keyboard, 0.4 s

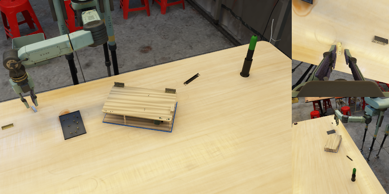R -562 905 947, 0 100 1, -78 0 -63, 24. Base. Camera 1713, -2 68 73, 100 3 0

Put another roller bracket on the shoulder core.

> a3 f19 s1 x1
